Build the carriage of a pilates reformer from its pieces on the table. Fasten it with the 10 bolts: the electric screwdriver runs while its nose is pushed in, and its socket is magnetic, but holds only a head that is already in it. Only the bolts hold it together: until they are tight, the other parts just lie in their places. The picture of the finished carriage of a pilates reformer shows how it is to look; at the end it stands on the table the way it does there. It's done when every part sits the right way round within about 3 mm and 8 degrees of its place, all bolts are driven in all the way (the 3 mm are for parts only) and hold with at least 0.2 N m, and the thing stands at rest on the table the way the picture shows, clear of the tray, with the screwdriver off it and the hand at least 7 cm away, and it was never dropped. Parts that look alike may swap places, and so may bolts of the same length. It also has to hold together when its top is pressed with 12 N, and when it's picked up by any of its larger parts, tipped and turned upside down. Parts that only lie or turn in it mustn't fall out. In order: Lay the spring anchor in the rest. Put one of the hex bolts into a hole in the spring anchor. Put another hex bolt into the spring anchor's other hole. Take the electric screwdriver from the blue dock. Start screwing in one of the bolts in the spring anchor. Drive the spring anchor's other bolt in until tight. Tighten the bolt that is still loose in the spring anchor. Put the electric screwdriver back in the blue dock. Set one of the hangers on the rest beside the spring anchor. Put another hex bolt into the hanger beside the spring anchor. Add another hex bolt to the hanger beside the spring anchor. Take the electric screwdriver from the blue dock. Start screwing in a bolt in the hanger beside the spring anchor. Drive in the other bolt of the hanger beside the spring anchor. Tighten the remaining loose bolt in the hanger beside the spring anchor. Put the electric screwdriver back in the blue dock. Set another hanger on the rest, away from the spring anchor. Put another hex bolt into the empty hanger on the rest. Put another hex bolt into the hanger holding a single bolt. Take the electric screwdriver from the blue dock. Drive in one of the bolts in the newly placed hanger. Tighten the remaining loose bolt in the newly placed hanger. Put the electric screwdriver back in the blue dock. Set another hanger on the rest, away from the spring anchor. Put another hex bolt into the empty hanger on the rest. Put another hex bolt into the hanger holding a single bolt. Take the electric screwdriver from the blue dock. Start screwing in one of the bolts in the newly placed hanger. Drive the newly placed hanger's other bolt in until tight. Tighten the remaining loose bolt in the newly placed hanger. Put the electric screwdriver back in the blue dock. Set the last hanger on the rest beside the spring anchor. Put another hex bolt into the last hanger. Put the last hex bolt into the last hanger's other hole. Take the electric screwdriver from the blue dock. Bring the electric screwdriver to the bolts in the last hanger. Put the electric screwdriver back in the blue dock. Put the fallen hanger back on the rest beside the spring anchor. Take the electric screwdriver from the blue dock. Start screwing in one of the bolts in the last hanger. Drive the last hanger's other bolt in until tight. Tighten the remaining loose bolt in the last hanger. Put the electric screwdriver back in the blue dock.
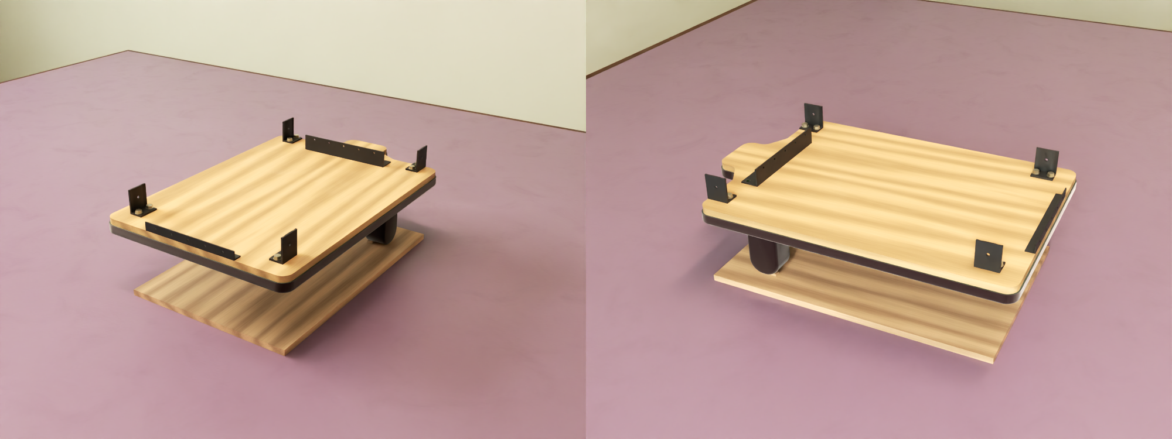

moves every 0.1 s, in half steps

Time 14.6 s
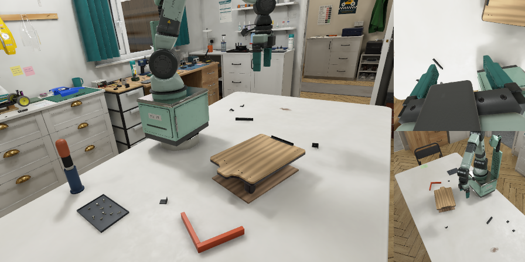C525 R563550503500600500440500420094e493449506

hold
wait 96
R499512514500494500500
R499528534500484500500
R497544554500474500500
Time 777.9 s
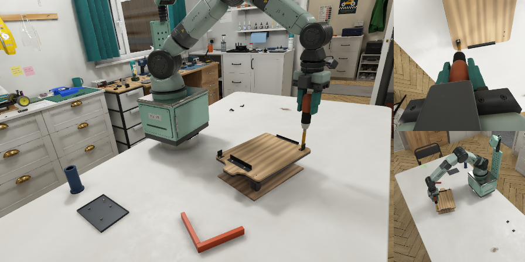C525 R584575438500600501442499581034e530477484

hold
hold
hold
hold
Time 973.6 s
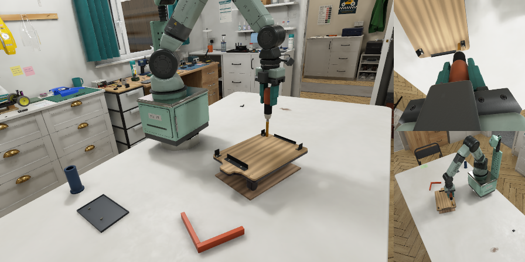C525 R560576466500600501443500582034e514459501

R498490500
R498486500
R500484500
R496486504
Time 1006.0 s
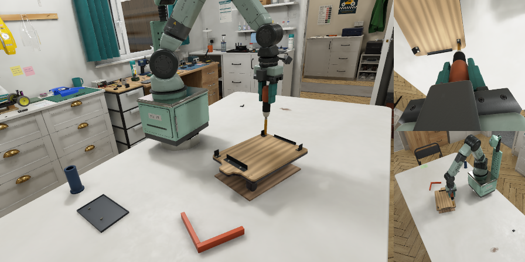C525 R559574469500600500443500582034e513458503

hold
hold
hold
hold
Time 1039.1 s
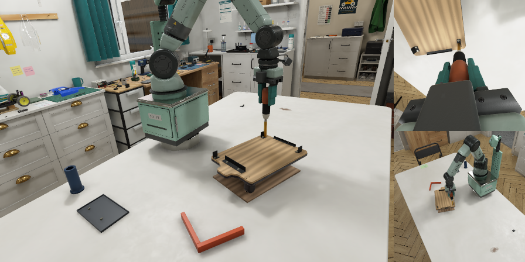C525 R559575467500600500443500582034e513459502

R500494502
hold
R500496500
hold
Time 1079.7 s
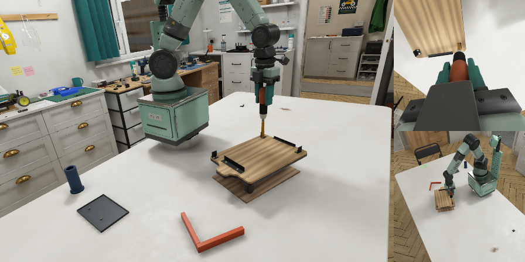C525 R555574464501600500443500582034e511457501

R500472500
R498462500
R487462491
R466474475
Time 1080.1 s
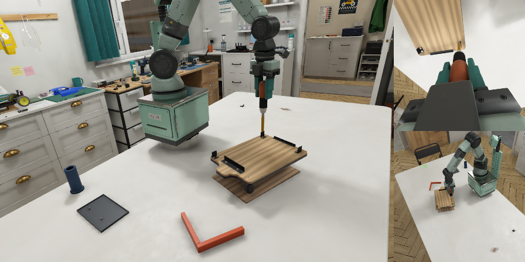C525 R554567464501600500443500582034e506454502

R440484458
R421488446
R409490443
R405490445
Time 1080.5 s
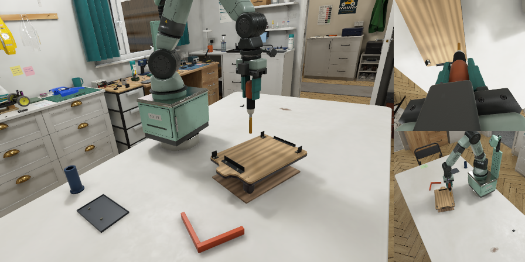C525 R539565454501600500443500582034e497451497

R404492449
R400496448
R402498450
R402496454
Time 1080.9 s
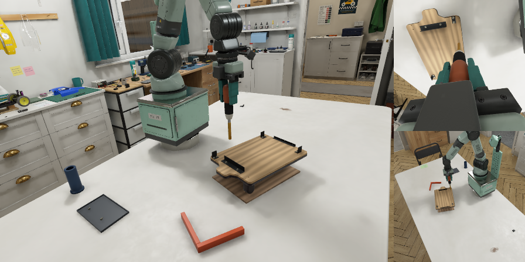C525 R518564443501600500443500582034e488448494

R402494456
R400494458
R395494460
R395496464
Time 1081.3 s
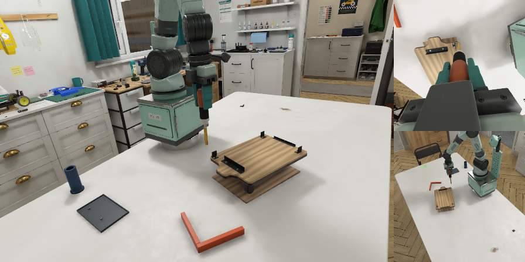C525 R496563435501600500443501582034e481447491

R395498464
R397498466
R392496470
R392496474
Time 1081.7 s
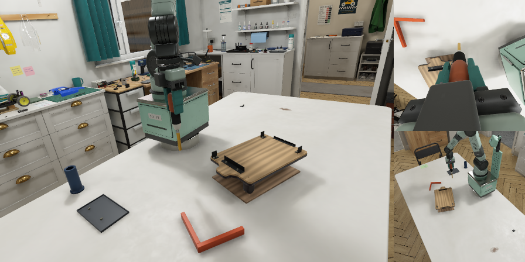C525 R474563428501600500443501582034e477447487

R390496477
R389498481
R387498483
R391498488
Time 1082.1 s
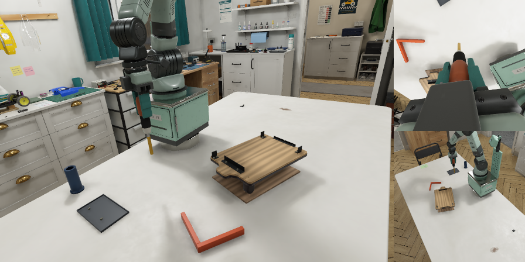C525 R451562424501600500443501582034e473448480

R387498489
R386498491
R390498495
R389498501
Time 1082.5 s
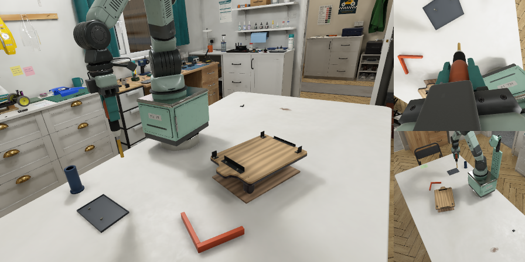C525 R430562423501600500443501582034e467451471

R393500506
R393504510
R390504512
R390504514
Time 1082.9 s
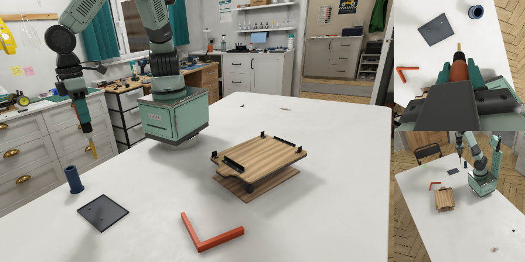C525 R404563425501600500443501582034e457456463

R392504514
R400506515
R422508515
R447512511
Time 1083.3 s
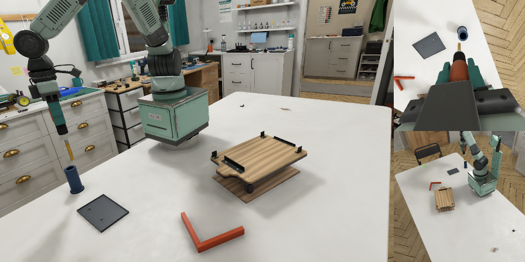C525 R384565429501600500443501582034e445461457

R469522505
R486538503
R496554500
R500564500
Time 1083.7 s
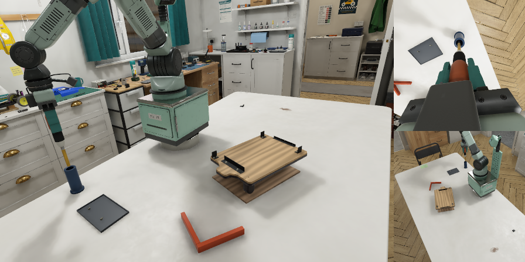C525 R379572429501600500443501582034e441465453

R502564500
R502556500
R502546498e488526477
R502536500
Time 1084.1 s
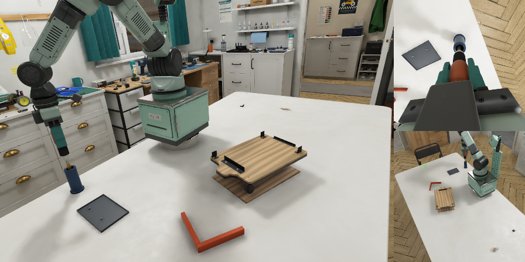C525 R380584429501600500443501582034e437471448

R500522500
R500510500
hold
hold
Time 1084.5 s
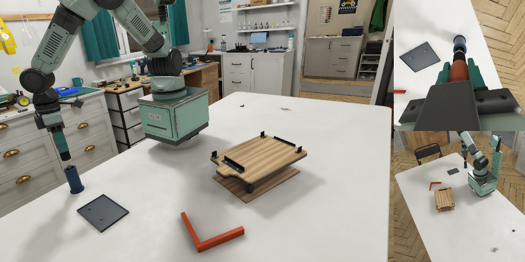C525 R380588429501600500443501582034e436473446

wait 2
R500502500
R498514502
R498522502502500500500
R498522502
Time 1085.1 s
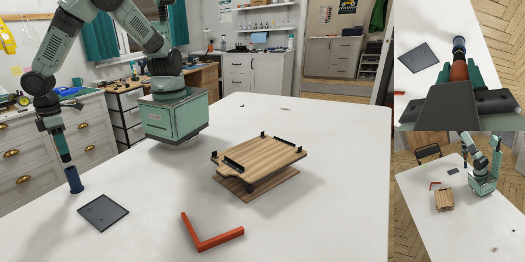C525 R379590430501600500443500582034e434474445

R500518500
R500514500
R500510500
R500506500
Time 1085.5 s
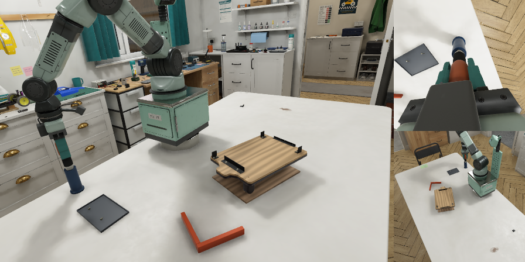C525 R379595430501600501443500582034e433476444

R500504500500500500528
hold
hold
hold
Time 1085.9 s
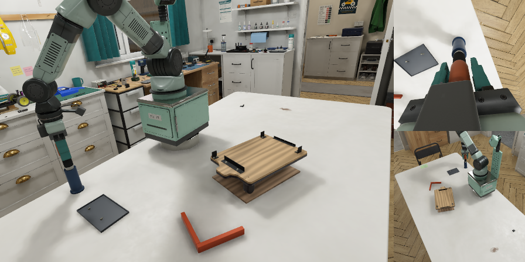C525 R379595430501600501443500582053e433477444

hold
hold
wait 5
Re484492517
hold
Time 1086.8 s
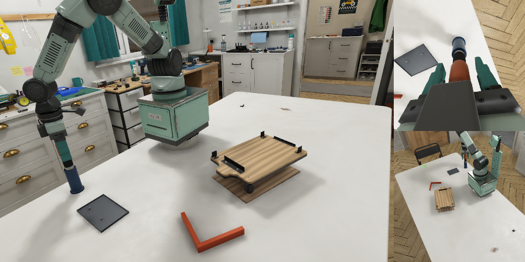C525 R380595430501600501443500582062e432476445

hold
hold
hold
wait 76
R500484500
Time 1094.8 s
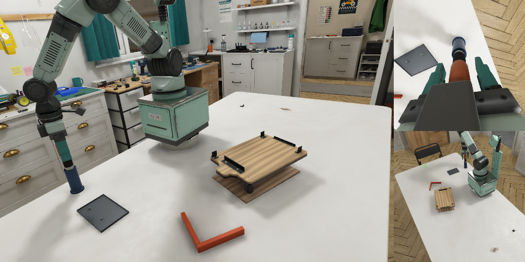C525 R379595430501600501443500582062e431475446

R500464502
R500438500
R504420498
R517422492500498500500
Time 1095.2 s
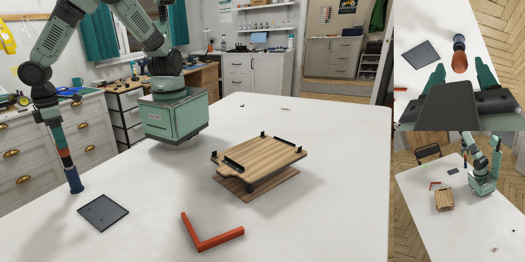C525 R380581429500600500443500582062e436469450

R532438485500496500470
R557454473500490500500
R580462461500486500500
R595472457500484500500
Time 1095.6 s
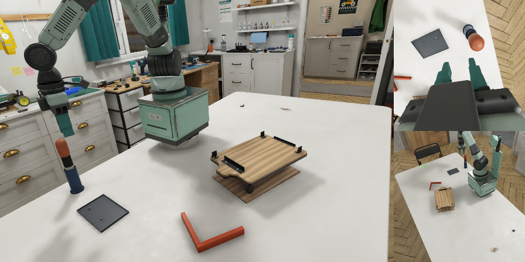C525 R391572424500600500438500578038e446462455

R598480461500484500500
R604486468500484500500
R605490472500482500500
R611492474500482498500
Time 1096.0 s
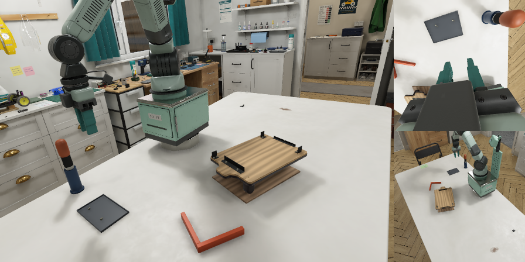C525 R413569416500600500429500570032e458458459

R611494478500482498500
R612496485500482500500
R612500489500480500500
R611504495500480500500
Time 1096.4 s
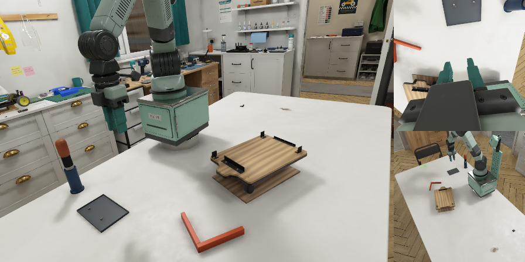C525 R438568412500600500419500558032e468455464

R613506497498480500500
R612508503500480500500
R610508507500480498500
R609506512500480498500
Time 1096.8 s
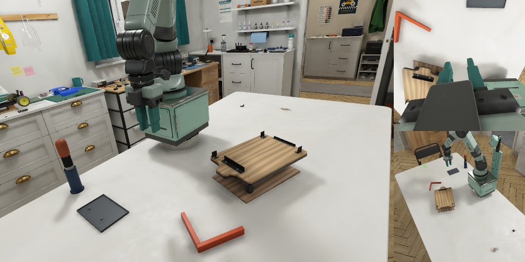C525 R462570413500600500411500546032e476454468

R607506518500480500500
R604508524500480500500
R606510526498480500500
R605510532498480500500
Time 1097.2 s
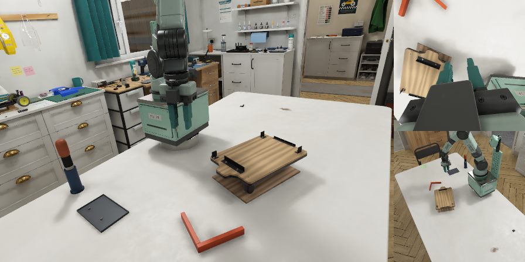C525 R482571417499600499406500534032e483453473

R605508538500478498500
R600508542500480498500
R600510544500480500500
R598514552500478500500
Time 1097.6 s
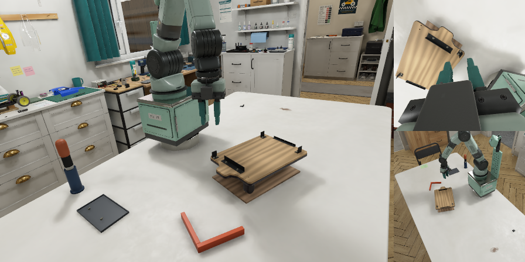C525 R506574426499600499402499518032e490453477

R597516558500478500500
R595516559500480498500
R593516559500480498500
R590518565500480500500
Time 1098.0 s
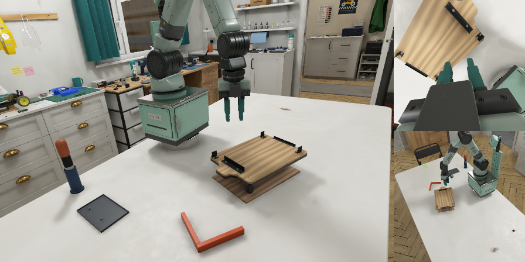C525 R526577438500600499400500502032e498454482

R588518571500480500500
R581516574500480498500
R575516576500480498500
R573516579500480500500
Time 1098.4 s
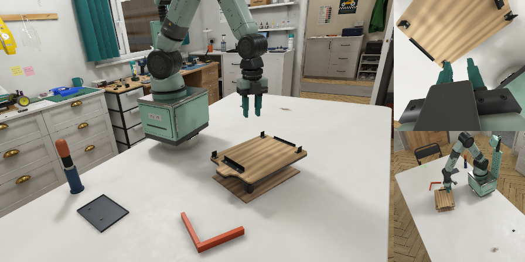C525 R543581454500600499401500488032e506457487

R574514583500480500500
R570514587500480500500
R564516589500482498500
R559518592500482498500
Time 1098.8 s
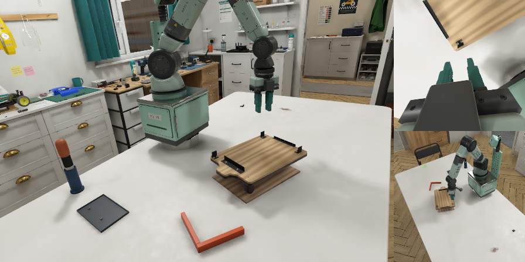C525 R558584472500600498403500474032e514460495

R557520592500482500500
R554518592500482500500
R549518595500482498500
R545520601500484498500
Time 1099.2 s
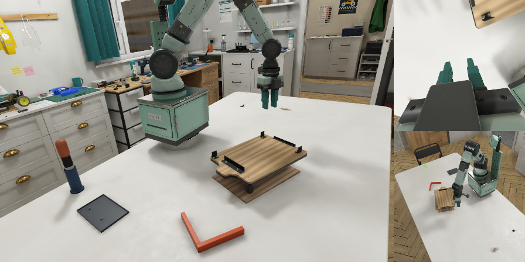C525 R569588492501600498408500462032e521464505

R541522600500484500500
R536524602500484500500
R534526606500484500500
R528522605500484498500
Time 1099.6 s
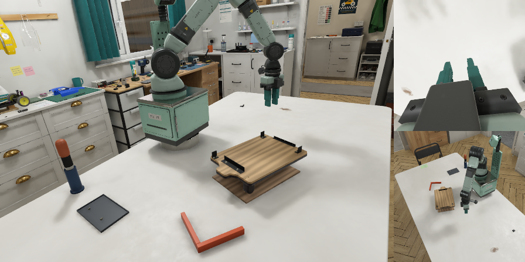C525 R577593514501600498413499451032e527469516

R526518609500484498500
R522518607500484500500
R518520606500484500500
R507522611500486500500
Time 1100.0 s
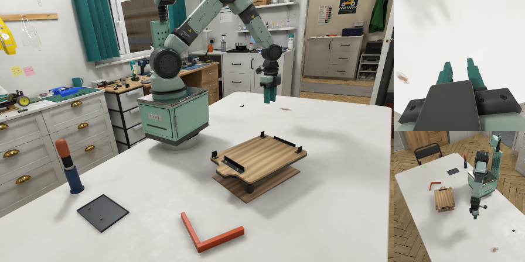C525 R582597536501600498419499441032e529475529

R501524615500486498500
R495524612500486498500
R494522608500486500500
R492522608500486500500
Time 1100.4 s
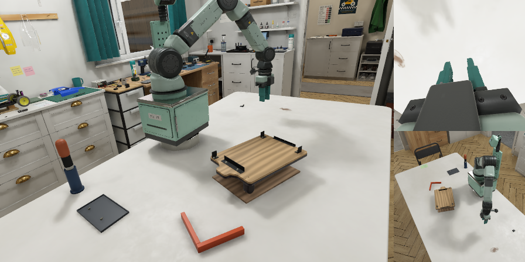C525 R581602560501600497425499434032e529482542

R488524607502486500500
R484524605502486500500
R480522605500488500500
R478524606500486498500
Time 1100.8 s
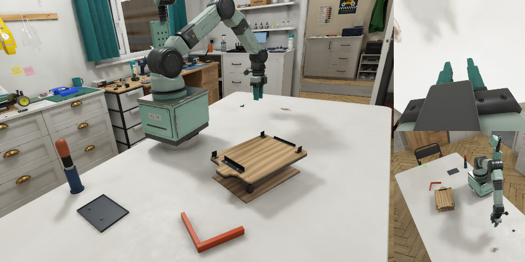C525 R579606579502600498431500428032e528489554

R476528606500486498500
R472532604500488500500
R466534607500488500500
R462536599500488500500
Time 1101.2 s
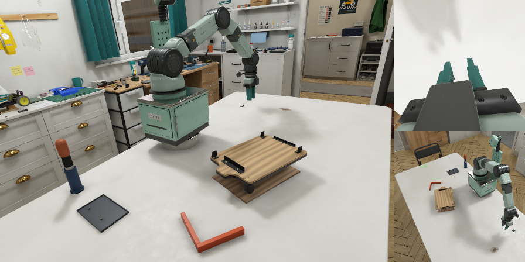C525 R573613602502600498438499421032e524500566

R456540598502488500500
R460542587502490498500
R463542571500492498500
R475540548500494500500
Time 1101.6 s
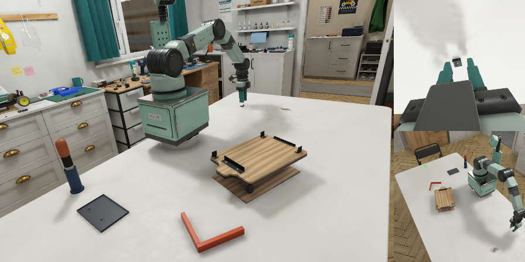C525 R564623622503600498445500417032e519511576

R485534529
R495522512
hold
R500502500
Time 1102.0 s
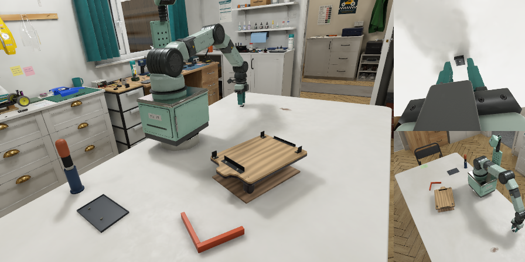C525 R563626624502600498445500416032e519517578

hold
hold
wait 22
R500504500
R502510498500498498500
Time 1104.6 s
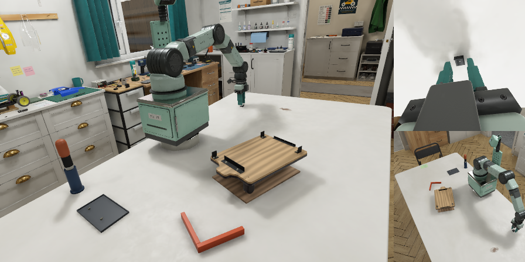C525 R563627624502600498445500416032e519517578

R502514498
R500512498
R500510498
R502506498
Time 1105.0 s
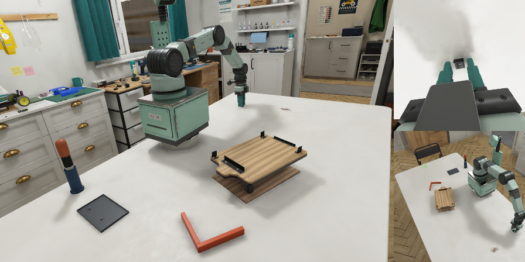C525 R563629623503600498446500416032e519518579

R502504498
R500502500
hold
R500502500
R500500500500500500468
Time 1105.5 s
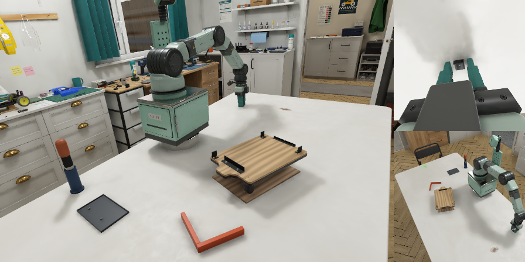C525 R563630623503600498446500416032e519519579

R500500500
hold
hold
hold
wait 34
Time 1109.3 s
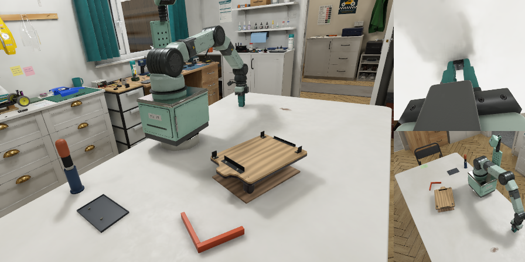C525 R563630623503600498446500416019e519519579

R499488492500498502500
R496466476501492506500
R492452453505482511500
R486454432507474515500
